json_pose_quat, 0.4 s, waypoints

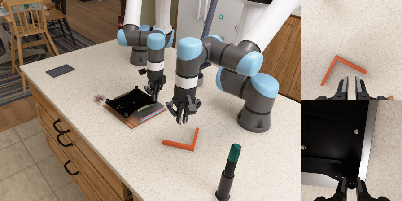R 345 45 81, 0 0 -100, -99 -14 0, 14. L 461 328 172, 0 0 -100, 87 -50 0, 12. Camera 1036 817 761, -54 -62 -57, -76 65 1
{"right": {"position": [0.345, 0.045, 0.081], "rotation": [0.002, 0.754, -0.657, 0.000], "gripper": 0.014}, "left": {"position": [0.461, 0.328, 0.172], "rotation": [0.002, 0.866, 0.500, 0.000], "gripper": 0.012}}

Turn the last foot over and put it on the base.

{"right": {"position": [0.345, 0.045, 0.080], "rotation": [-0.009, 0.754, -0.657, -0.009], "gripper": 0.010}}
